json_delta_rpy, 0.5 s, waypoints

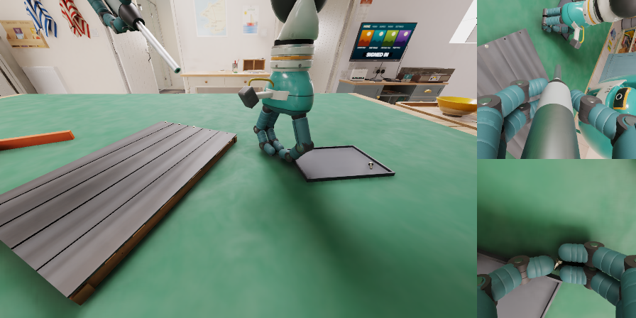R 449 -82 0, -3 -2 -100, 87 50 -3, 4, tips 0 -11 130, 12 10 131, -12 10 131. L 500 163 222, -36 -63 -68, -61 -40 69, 18, tips 0 20 145, 12 -16 146, -12 -15 145. Base. Camera 184 -1 163, 84 -1 -54, -1 -100 0

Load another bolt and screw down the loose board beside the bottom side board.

{"right": {"position": {"x": 1.0, "y": -1.0, "z": -3.0}, "rotation": {"roll": 0.0, "pitch": -0.1, "yaw": 0.0}, "grip": 0.00, "thumb": {"thumb_x": 0.0, "thumb_y": 4.5, "thumb_z": -1.1}, "index": {"index_x": 0.0, "index_y": -5.1, "index_z": -0.5}, "middle": {"middle_x": 0.0, "middle_y": -5.1, "middle_z": -0.3}}, "left": {"position": {"x": 0.2, "y": 0.0, "z": 0.5}, "grip": 0.03, "thumb": {"thumb_x": 0.0, "thumb_y": -26.0, "thumb_z": -12.0}, "index": {"index_x": 0.0, "index_y": 23.8, "index_z": -10.9}, "middle": {"middle_x": 0.0, "middle_y": 22.5, "middle_z": -11.6}}, "base": {"forward": 0.0, "left": 0.1, "turn_left": 0.0}}
